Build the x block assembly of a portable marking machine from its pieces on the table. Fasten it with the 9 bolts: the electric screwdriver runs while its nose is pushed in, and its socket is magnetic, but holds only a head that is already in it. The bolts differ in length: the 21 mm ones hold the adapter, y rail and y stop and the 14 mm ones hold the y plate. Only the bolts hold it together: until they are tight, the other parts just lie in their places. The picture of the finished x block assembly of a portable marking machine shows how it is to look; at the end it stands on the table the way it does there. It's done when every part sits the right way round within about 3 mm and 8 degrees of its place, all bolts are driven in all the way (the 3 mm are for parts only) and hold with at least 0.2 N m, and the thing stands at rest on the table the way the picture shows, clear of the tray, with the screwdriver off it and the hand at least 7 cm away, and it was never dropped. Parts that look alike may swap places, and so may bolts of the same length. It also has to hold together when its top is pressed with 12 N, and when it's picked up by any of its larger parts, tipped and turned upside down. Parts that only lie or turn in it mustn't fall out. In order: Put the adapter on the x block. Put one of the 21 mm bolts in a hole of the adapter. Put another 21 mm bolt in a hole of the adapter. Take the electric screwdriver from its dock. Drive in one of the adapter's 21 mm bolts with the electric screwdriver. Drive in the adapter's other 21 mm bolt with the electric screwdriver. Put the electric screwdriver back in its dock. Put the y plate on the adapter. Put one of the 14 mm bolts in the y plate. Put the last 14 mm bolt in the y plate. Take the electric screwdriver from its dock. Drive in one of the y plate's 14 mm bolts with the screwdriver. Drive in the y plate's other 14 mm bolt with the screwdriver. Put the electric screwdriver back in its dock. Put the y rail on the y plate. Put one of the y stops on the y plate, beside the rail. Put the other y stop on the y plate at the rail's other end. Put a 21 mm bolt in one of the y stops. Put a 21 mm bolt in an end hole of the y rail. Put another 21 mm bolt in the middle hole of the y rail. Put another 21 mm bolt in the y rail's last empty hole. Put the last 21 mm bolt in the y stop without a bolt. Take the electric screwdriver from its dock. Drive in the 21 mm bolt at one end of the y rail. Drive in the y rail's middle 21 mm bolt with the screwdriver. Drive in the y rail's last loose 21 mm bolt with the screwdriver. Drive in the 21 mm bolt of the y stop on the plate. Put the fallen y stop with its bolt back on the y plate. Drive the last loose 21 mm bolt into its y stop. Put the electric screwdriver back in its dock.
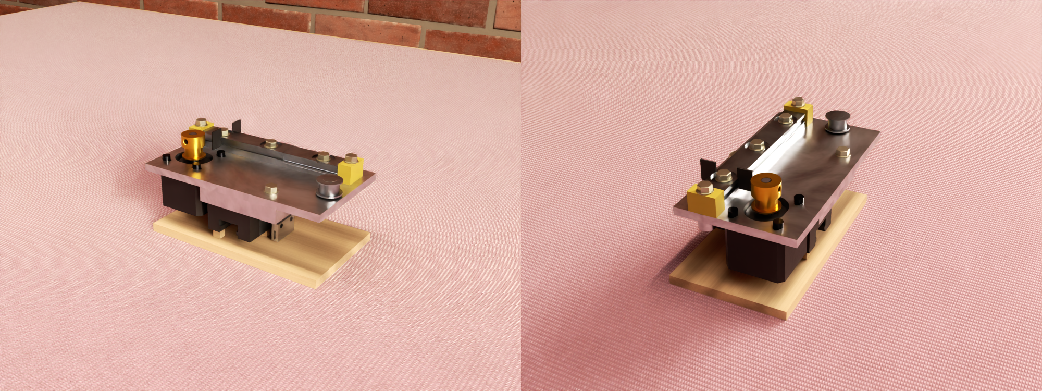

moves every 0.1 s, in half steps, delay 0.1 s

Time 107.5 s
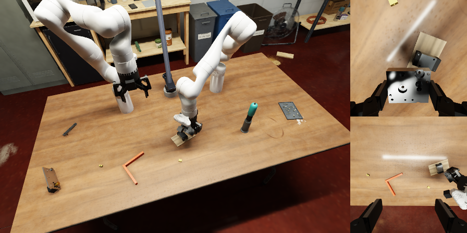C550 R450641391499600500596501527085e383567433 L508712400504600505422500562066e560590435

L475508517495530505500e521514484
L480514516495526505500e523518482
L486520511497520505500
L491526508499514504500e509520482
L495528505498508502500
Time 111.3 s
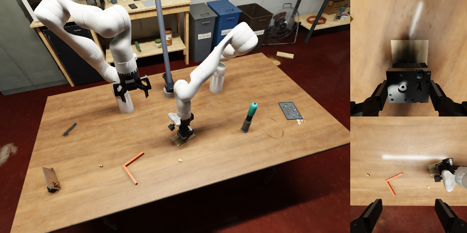C550 R450641391499600500596501527085e383567433 L501724404499600499444500583066e562599427

L500504500
L502506500
hold
L500506500
hold
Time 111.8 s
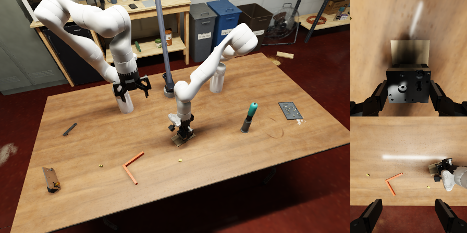C550 R450640391499600500596501527085e383567433 L501725404499600499444500583066e562599427

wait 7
L500506500500500500514
L500504500500500500509
hold
hold
hold
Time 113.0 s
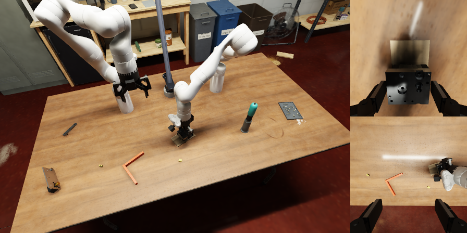C550 R450641391499600500596501527085e383567433 L501726404499600499444500583075e562600427

L498498500
hold
L500494500
L502492500
L502486498
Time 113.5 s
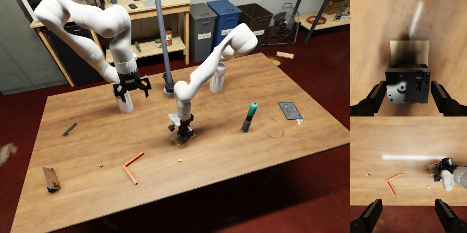C550 R450641391499600500596501527085e383567433 L501725404499600499444500583075e561600427

L502482500
L502470498
L500464500
L500456500
L500456502e518490509
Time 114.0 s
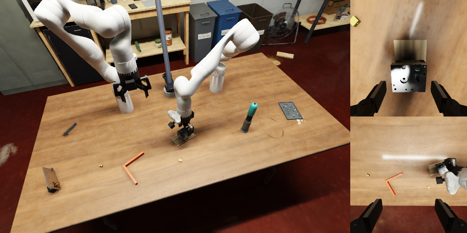C550 R450641391499600500596501527085e383567433 L501718404499600499444500583075e563596429

L500466500
L500482500e513506496
L498492498
hold
hold
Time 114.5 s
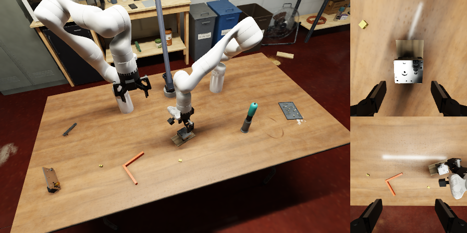C550 R450641391499600500596501527085e383567433 L501711404499600499444500583075e567595430

hold
L500500500
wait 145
L502500502
L507498507500496500500
L513496514500492500460
L525494526500484500460
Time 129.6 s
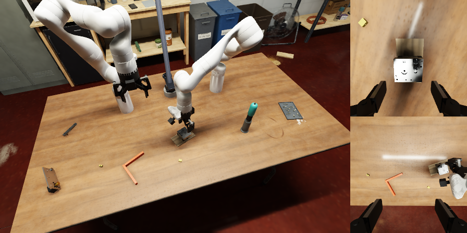C550 R450641391499600500596501527085e383567433 L502711405499600499443500582075e567595431

L537492538500478500460
L552490550500470500500
L560488560500464500468
L569488565500460500500
L571488566502458500500
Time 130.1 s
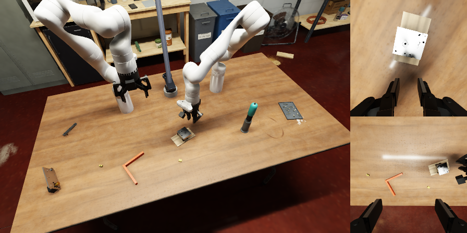C550 R450641391499600500596501527085e383567433 L514709417500600498424501565023e573585441

L572488562502456500500
L571488558502456500500
L575490558502454502500
L579490557500454502500
L581492553500454500500
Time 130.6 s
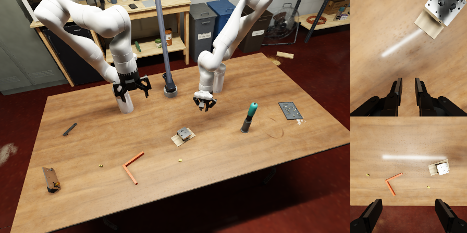C550 R450641391499600500596501527085e383567433 L533706434500600499404500528023e581572462

L580492549502452500500
L582496548502452500500
L583498546502452500500
L587500541502450500500
L588498535500450500500
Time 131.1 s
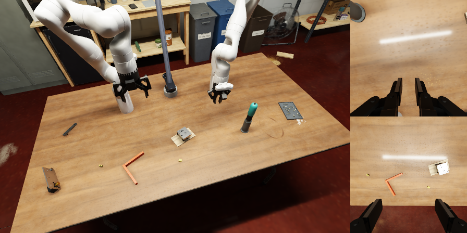C550 R450641391499600500596501527085e383567433 L555704447501600499401500485023e584564486

L592498534500450500500
L597500531500450500500
L597502531500450500500
L597502529502450500500
L596504523502450500500
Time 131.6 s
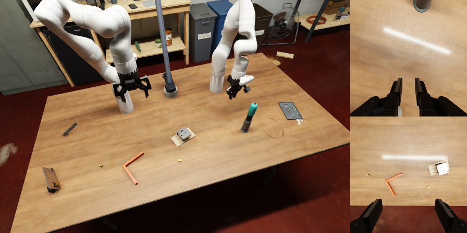C550 R450641391499600500596501527085e383567433 L580705456500600499419500442023e581561503

L596504515500450498500
L594506514502450498500
L594508512502450498500
L595510507502450500500
L596510503500452500500
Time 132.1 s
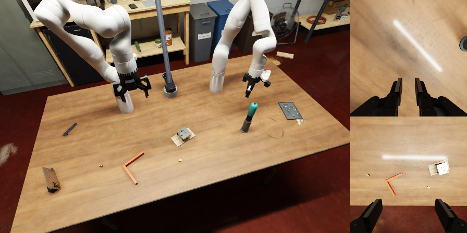C550 R450640391499600500596501527085e383567433 L605706461500600500453500412023e587562504

L595508497500454498500
L594510493502454498500
L596512489502454498500
L595514487500454498500
L596516483500454498500
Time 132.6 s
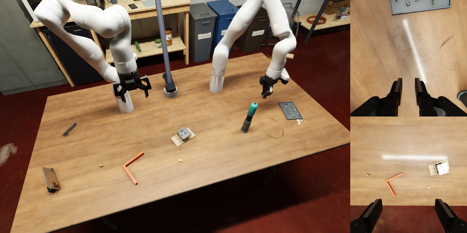C550 R450640391499600500596501527085e383567433 L630709460500600500495500400023e601567501

L598520478500456500500
L593522477502456500500
L591522477502456498500
L589520476500456498500
L587518474500458498500e542536464
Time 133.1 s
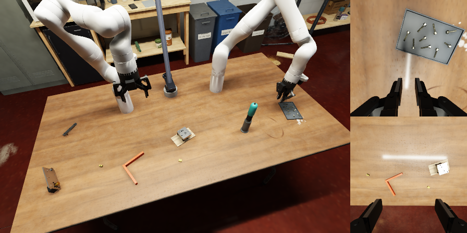C550 R450640391499600500596501527085e383567433 L655714455500600501535501407023e617575494

L584520471500462498500
L579524467500464498500
L566534474500470500500
L549538477500478500500
L530536486500486498500
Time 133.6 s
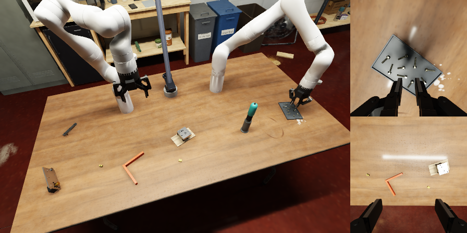C550 R450640391499600500596501527085e383567433 L675721448499600501563501423023e629586485

L517526493500492498500
L506518497
L502512498
hold
hold
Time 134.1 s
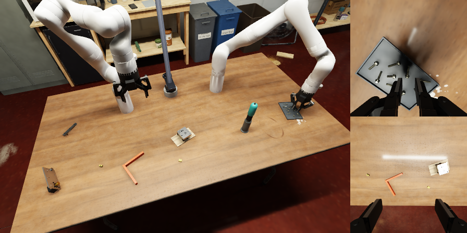C550 R450640391499600500596501527085e383567433 L678727447500600501568501426023e634592482

hold
hold
L500500500
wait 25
L500500500500500500493
L498502500500498500500
L498508500
L498514500500498500500
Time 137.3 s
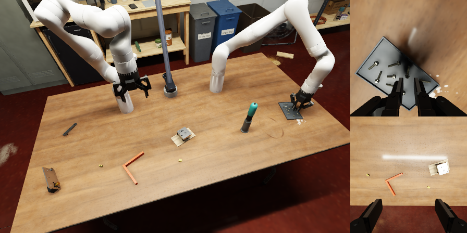C550 R450641391499600500596501527085e383567433 L678727447500600501568501427015e634592482

L498518500500498500500
L498516500
L498514500
L498510500500502500500
L500506500500508500500
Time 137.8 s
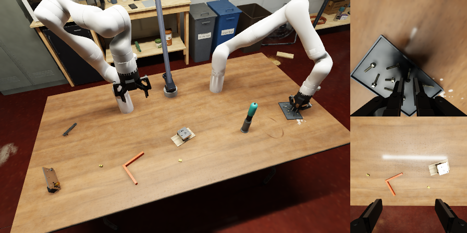C550 R450641391499600500596501527085e383567433 L678731447500600501569501427016e635594481

L500502502500514500500
L501502504500520500500
L500502500500520500500
L500504498500516500500
hold
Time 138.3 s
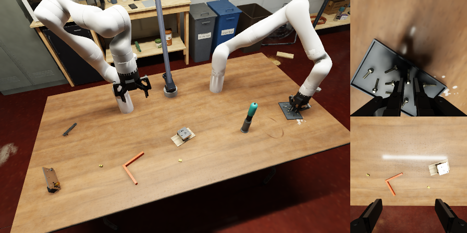C550 R450641391499600500596501527085e383567433 L678732447500600501557501418016e636595482

L500504502500502500500
hold
L500504500500500500492
L500504500500500500492
L500504500500500500492
hold
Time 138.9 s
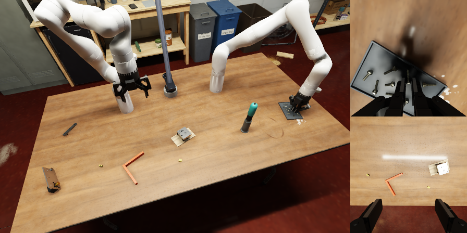C550 R450641391499600500596501527085e383567433 L678732447500600501555501417009e637595482

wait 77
R496500499 L498502500
R489500496 L498498500
R478502490 L498490500
R462504482 L500478500
R447510475 L498468500
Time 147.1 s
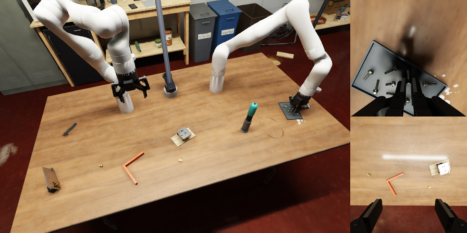C550 R447641390499600500596501527085e382567434 L677732447500600501555501417008e636594482

R437516469 L486464502
R431524468 L471464507
R431532468 L458466514
R432540470 L441474521
R432546472 L423480524
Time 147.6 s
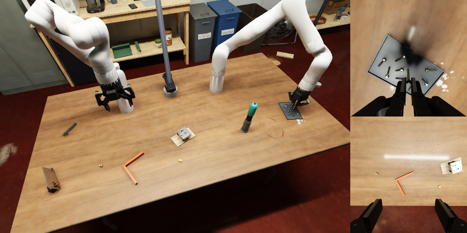C550 R431646382499600501596500527085e372569434 L672723448500600501556500417008e630587485

R437546475 L411482522500502500500
R449540477 L404482521
R462530482 L404480519
R475520486 L403484515
R488512492 L401490512
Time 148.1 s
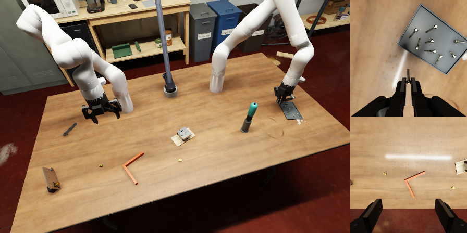C550 R417657376500600501596500527085e362574433 L649718454501600501555500416008e615575489

R495504497 L401494512
L398494508
L399494504
L401492504500502502500
L401490504
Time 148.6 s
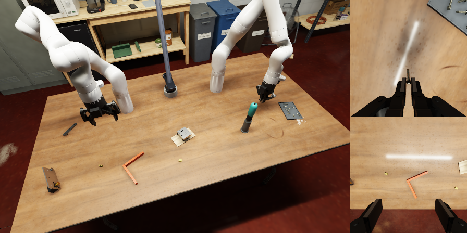C550 R415658375499600501596500527085e361575432 L623716456501600501555500416008e600568490

L401490502
L404492497
L406494497
L406492495
L405492491
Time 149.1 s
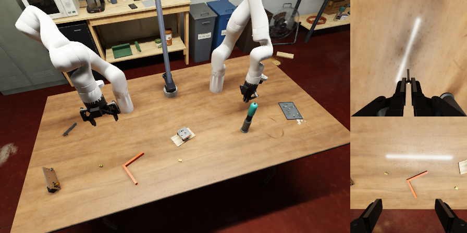C550 R415658375499600501596501527085e361575432 L597713455500600501554501416008e585563490

L404492485
L401496483
L401496483
L403498483500502502500
L403500479
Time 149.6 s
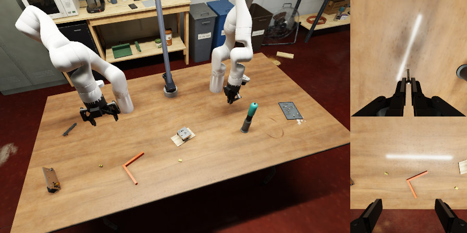C550 R415658375499600501596501527085e361575432 L571712452501600501554501416008e575562488

L402502475
L403498471498502500500
L405498470
L407500468
L410502465
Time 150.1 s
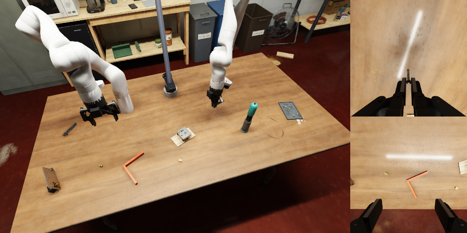C550 R415658375499600501596501527085e361575432 L546711445501600501553500415008e566564480

L410504463
L410506463
L409510459
L413512459500502502500
L415510456
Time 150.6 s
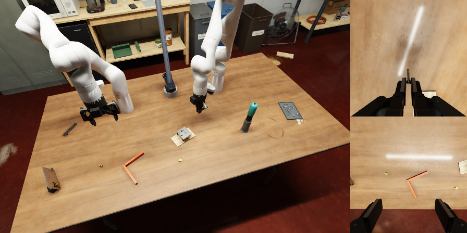C550 R415658375499600501596501527085e361575432 L522713435501600501553500415008e555569467

L415506454
L414506449
L415508444
L415510444
L419512444
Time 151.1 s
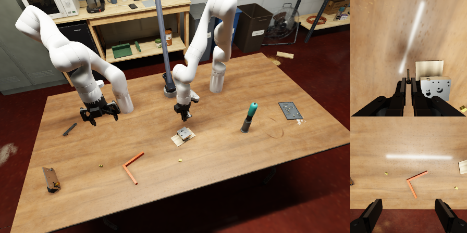C550 R415658375499600500596501527085e361575432 L499715422500600501552501415008e542577454

L424516440
L428518438
L427518436498502500500
L429516435
L432516437
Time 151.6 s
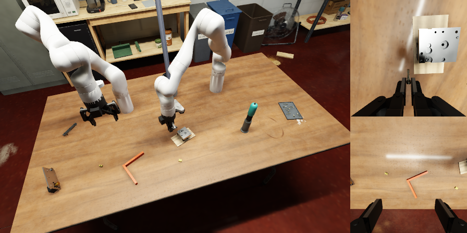C550 R415658375499600500596501527085e361575432 L479719405500600501552501415008e529590443

L435518443
L442522451
L457526463
L473528474
L485528486
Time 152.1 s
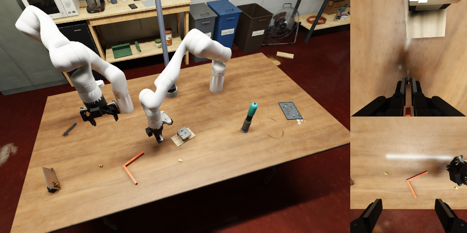C550 R415658375499600500596501527085e361575432 L464724391500600501552501414008e518606435

L495530493
L498528498
L500524502
L500516500
L502510500
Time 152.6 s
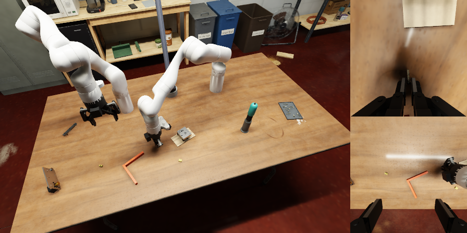C550 R415658375499600500596501527085e361575432 L462732390500600500552500414008e515612432

L502506500
L500504498
hold
hold
hold
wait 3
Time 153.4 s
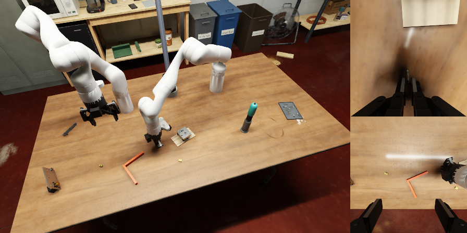C550 R415658375499600500596501527085e361575432 L462733390500600501552500414008e515612432

L498502500500500500506
hold
hold
hold
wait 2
L498502500500500500508
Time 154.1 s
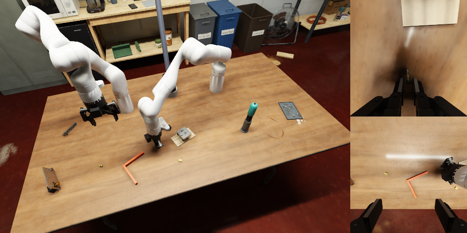C550 R415658375499600500596501527085e361575432 L462733389500600501552500414015e515612432

L498494500
L500484500
L500468498
L500456498
L500458498
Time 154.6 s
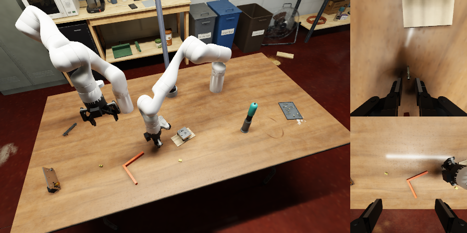C550 R415658375499600500596501527085e361575432 L462729389500600501552500414023e515611433

L500468500
L500484502
hold
hold
hold
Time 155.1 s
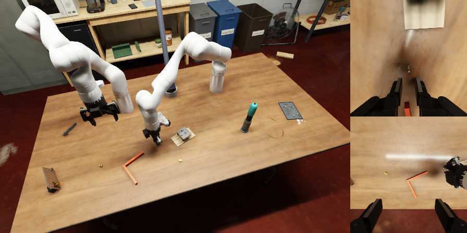C550 R415658375499600500596501527085e361575432 L462723389500600501552500414022e516608434

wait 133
R502502500500506500500 L505500505500498500500
R504504499500512500460 L513498514500496500500
R509506503500522500460 L525496524500492500500
R513508504500534500460 L537494536500488500500
R519510505500544500460 L550490550500484500500
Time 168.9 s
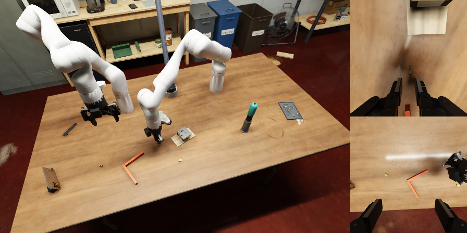C550 R416659375499600501598501518084e363574433 L464723392500600501554500416023e518605436

R519514505500554500460 L558486561500482500500
R521516506500558500480e547476522 L562486564500480500500
R521514506500558500500 L566488563500480500500
R521514506500558500500e555476525 L571484558500478500500
R523520506500562498500e568472530 L575480558502478500500
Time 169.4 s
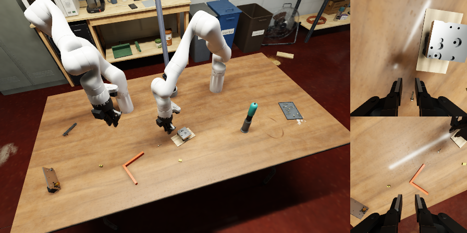C550 R421662376499600501595501470023e373568436 L479720408500600500568500426023e527589446

R525522506498564498500e575474531 L578480559502476500500
R525522506498564500500e570480526 L580482559500476500500
R524524508498562500500e560486520 L579486555500476500500
R523524506498560498500e551490515 L578488549502478500500
R521524506500558498500e545494510 L574492548502478498500
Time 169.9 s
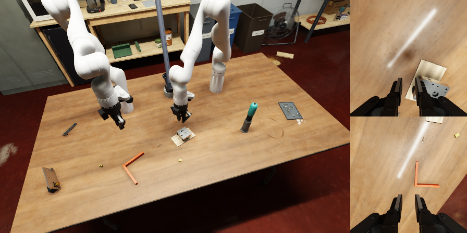C550 R427669378499600501563502423023e391563442 L499715423499600500582501443023e538576459

R521520506500558500500e540494507 L577494545502478498500
R519520507498558500500e538496507 L575496545500478500500
R519522505498556500500e536496508 L576494541500476500500
R519522505500554500500e535498502 L572492540502478500500
R521524506500554500500e535500500 L575494535502478500500
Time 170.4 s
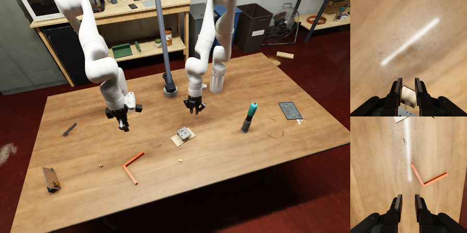C550 R433675380500600501514501401023e401562444 L519713435499600500592501461023e548568470

R523524506498556500500e535500502 L575498535500478500500
R523528506498556498500e535500502 L577498533500478500500
R520528509500556500500e537502501 L581496532500478498500
R520528509500558500500e538502499 L585496531502476498500
R523530506500560500500e543504500 L587496531502476500500
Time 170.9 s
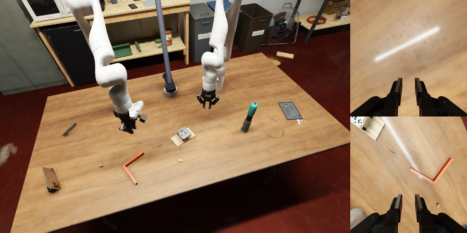C550 R438682382500600501463501407023e411562443 L539712445499600500598501481023e557564480

R523532506498562500500e547506502 L589494531500476500500
R524532508498562500500e552506505 L591494530500476500500
R522534510500562500500e556508506 L590496528500474498500
R522534508500564500500e562512505 L592498526500474498500
R519534507500564500500e564514505 L592500524502474498500
